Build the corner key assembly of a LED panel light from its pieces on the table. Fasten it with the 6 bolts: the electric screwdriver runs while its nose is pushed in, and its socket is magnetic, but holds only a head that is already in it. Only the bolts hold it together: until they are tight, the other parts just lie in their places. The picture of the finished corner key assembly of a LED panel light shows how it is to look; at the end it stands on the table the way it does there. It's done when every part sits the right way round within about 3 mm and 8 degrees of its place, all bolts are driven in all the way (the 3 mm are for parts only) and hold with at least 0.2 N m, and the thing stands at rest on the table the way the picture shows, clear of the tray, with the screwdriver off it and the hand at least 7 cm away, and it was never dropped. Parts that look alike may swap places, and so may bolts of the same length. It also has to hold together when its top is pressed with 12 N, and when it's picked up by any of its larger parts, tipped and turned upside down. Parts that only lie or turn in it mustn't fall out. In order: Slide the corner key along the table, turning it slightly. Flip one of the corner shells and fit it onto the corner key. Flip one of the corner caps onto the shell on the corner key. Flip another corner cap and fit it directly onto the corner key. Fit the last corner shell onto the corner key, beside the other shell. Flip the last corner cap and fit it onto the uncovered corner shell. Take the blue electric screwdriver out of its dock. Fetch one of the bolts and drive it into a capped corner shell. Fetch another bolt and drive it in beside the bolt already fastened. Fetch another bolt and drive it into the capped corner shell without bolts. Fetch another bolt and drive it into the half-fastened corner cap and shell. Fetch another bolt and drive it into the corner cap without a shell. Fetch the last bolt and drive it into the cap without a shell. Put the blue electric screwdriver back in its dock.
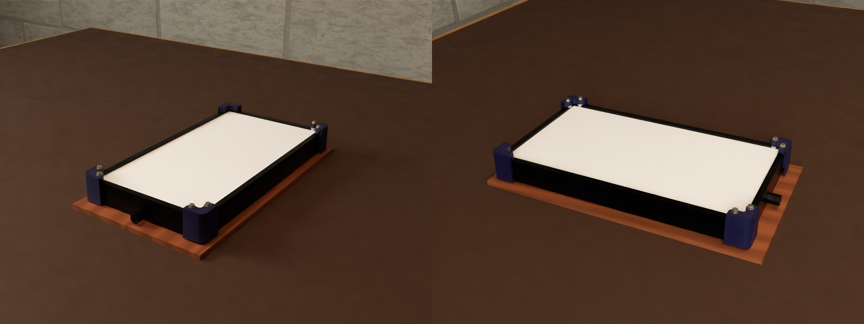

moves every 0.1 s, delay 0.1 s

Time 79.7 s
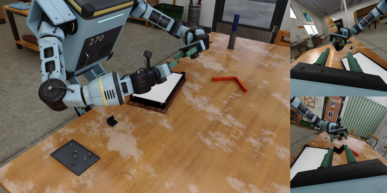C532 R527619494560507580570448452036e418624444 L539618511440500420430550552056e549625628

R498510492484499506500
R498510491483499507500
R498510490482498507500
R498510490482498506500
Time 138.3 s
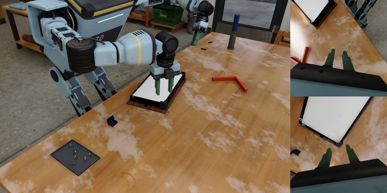C532 R518642474500600500594500535046e447586444 L571639599470586458486540591025e535584676

L524508540509510487500
L524508540509511488500
L524508541510511489500
L523509541510511489500
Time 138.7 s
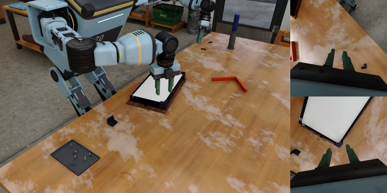C532 R518642474500600500594500535046e447586444 L582643617482595474509528596025e533581678

L522509540510511489500
L521509537510511491500
L518509531509509493500
L514509523507507494500
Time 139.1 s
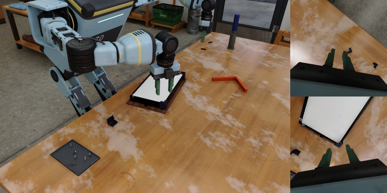C532 R518642474500600500594500535046e447586444 L593647636495600493530509595025e531579679

L510508516505505496500
L506508510503503498500
L504508505502501498500
L502507502
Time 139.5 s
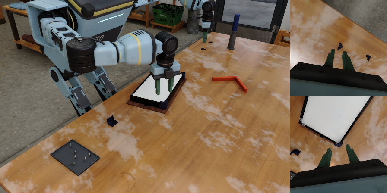C532 R518642474500600500594500535046e447586444 L597651642500600499537501593025e532579679

L500505500
L500503500
L500503500
hold
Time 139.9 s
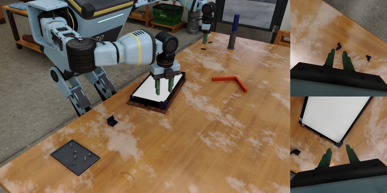C532 R518642474500600500594500535046e447586444 L598653642501600500537500593025e532580679

hold
hold
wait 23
L500502500
L499508499
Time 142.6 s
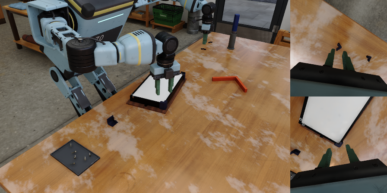C532 R518642474500600500594500535046e447586444 L598653642501600500537500593025e532580679

L498514499
L498516500500501501500
L499514500
L499511500
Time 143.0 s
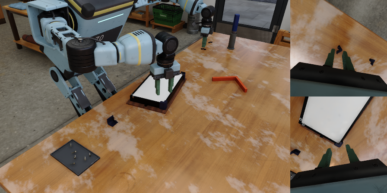C532 R518642474500600500594500535046e447586444 L597660642500600500537500593025e533582678

L499508500
L500506500
L501504500
L500502500
